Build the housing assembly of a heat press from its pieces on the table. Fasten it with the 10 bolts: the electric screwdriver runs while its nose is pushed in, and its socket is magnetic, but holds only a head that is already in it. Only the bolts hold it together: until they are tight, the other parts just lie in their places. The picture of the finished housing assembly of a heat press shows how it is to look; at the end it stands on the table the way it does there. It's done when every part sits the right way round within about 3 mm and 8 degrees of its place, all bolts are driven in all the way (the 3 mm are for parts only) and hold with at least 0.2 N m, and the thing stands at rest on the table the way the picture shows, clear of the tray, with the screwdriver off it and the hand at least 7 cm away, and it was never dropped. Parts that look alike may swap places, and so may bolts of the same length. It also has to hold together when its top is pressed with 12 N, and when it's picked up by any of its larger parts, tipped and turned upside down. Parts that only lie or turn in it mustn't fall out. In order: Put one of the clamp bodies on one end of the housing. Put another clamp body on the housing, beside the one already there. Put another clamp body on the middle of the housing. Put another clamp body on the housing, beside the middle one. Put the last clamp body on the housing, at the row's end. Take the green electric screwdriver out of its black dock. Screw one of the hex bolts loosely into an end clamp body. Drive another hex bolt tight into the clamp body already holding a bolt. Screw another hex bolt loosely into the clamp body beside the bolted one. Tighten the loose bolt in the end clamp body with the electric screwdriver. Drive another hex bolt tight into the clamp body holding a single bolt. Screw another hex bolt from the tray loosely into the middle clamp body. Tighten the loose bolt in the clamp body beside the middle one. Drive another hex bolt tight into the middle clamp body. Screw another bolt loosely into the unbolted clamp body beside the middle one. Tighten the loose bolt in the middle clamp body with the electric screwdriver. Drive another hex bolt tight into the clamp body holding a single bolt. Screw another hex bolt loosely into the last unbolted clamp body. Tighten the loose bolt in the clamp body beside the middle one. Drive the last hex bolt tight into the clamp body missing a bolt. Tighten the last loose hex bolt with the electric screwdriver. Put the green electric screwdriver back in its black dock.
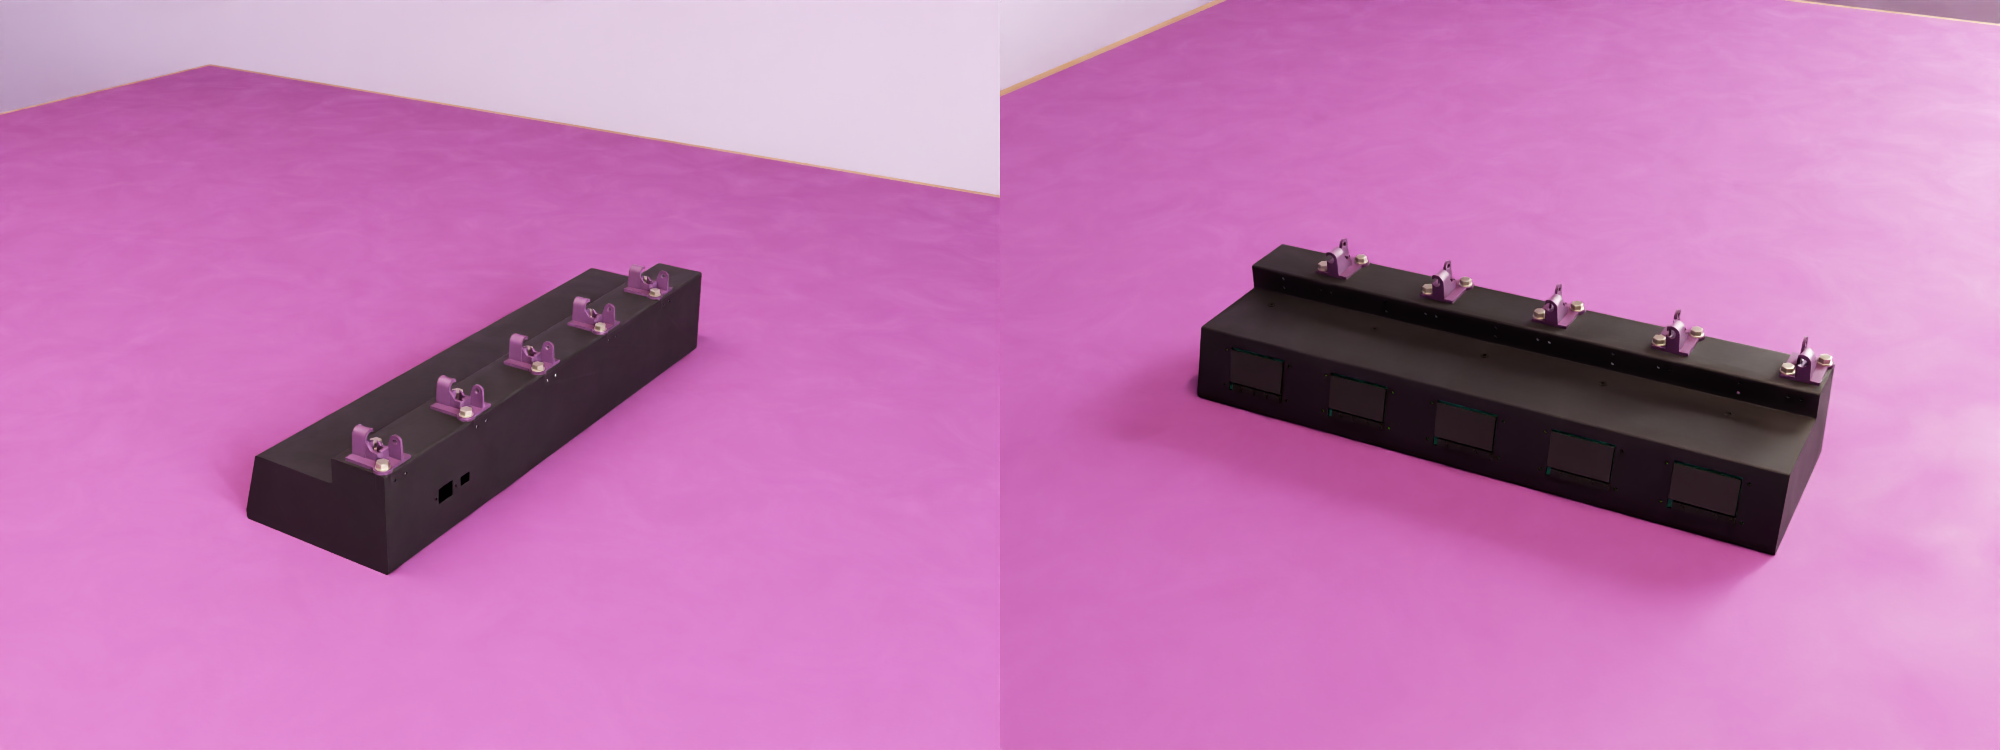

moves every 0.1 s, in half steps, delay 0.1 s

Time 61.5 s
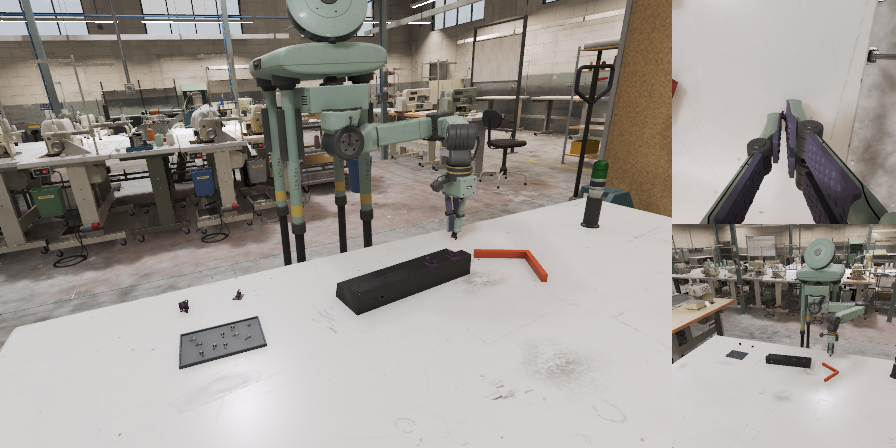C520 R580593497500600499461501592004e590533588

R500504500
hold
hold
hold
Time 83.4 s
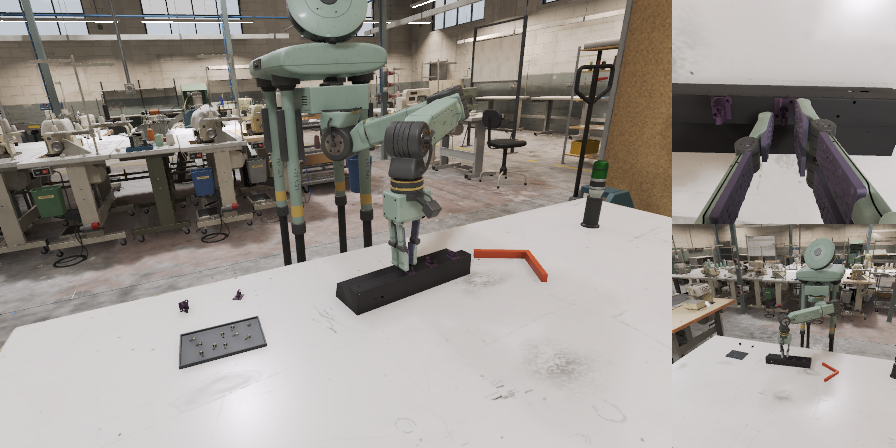C520 R533583429500600500413500450019e574514509

R490476519
R492486515
hold
hold
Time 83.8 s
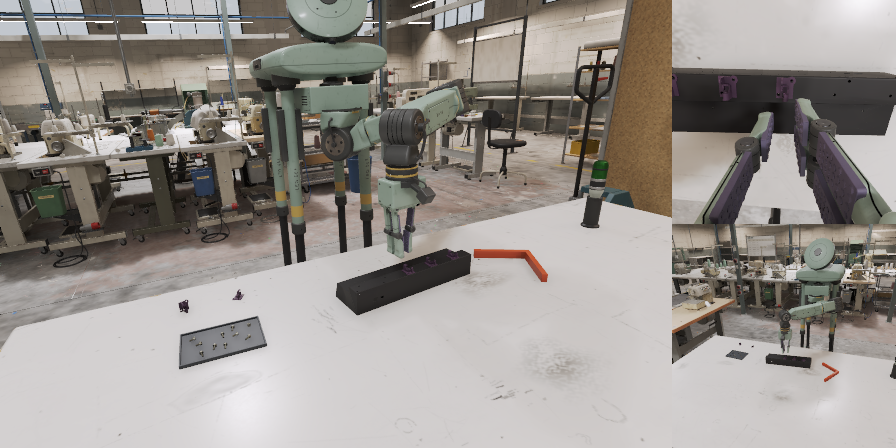C520 R531578433500600500413500450019e574510512

hold
R500500500
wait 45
R492496501
R474488501500502500500
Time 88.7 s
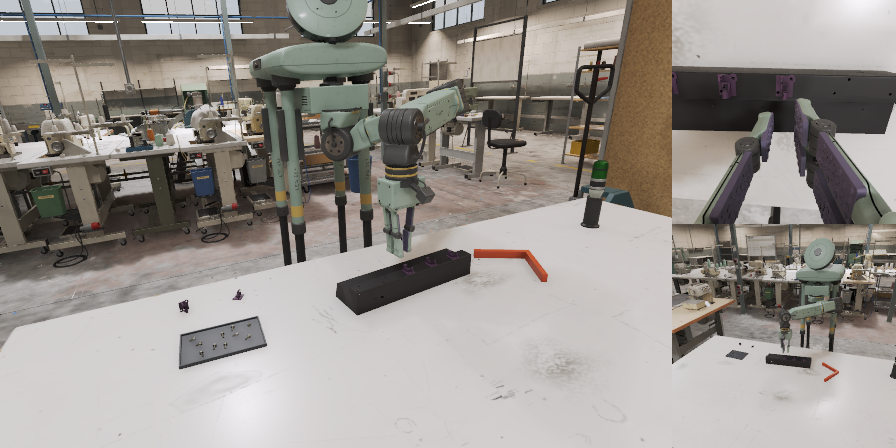C520 R531578433500600501413500450019e574510512

R452482502500508500500
R430486505500516500500
R410492507500520500500e479522460
R402500506500520500500
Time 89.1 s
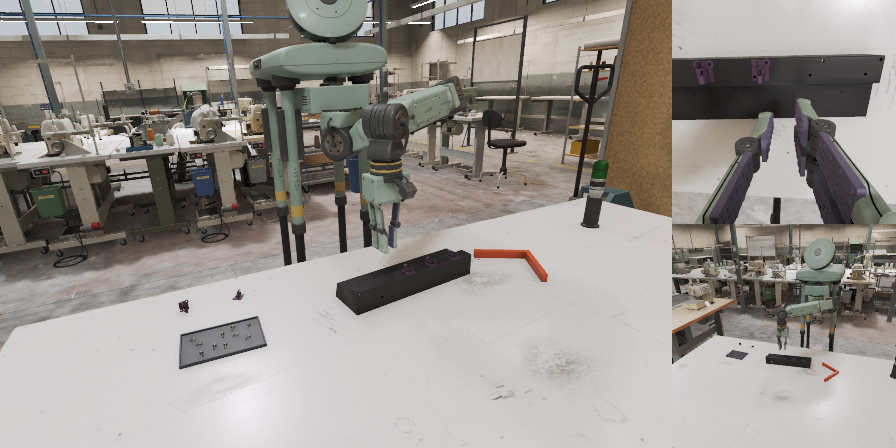C520 R521575434500600501410500456019e571509508

R398502507500520500500e464514452
R398500509500522500500
R400500509500522502500
R402502508500520502500
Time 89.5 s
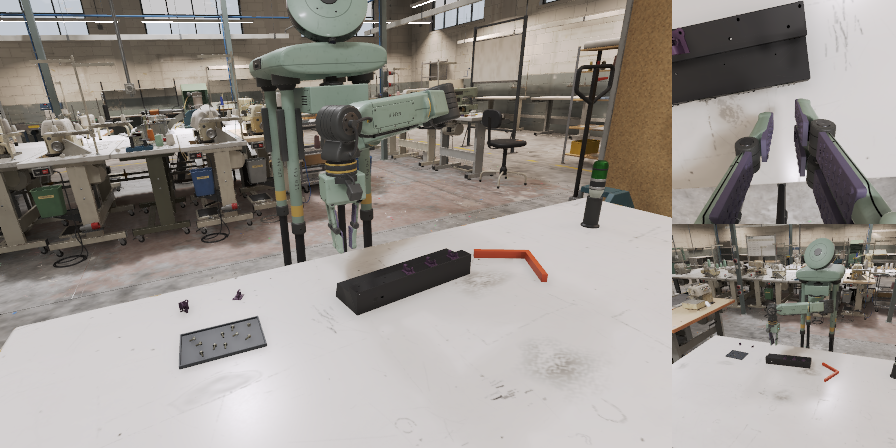C520 R498575435500600500404501471019e563512498

R402504506500520500500
R402506504500520500500
R400506505500520500500
R402506506500520502500
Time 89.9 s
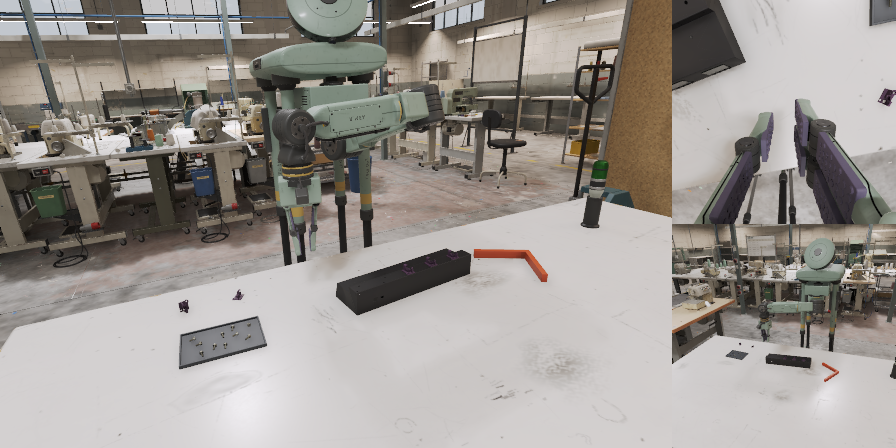C520 R476576437500600501401501486019e550512488

R400508509500522502500
R408510506498520500500
R412512507498520500500
R426514505500516502500
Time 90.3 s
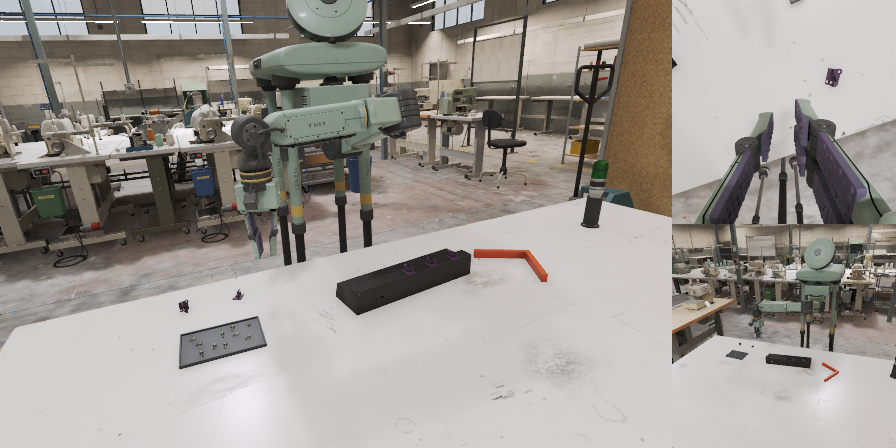C520 R455578438501600501400501502019e535514479

R444518503500512502500
R462520499
R476516499498502500500
R488506500
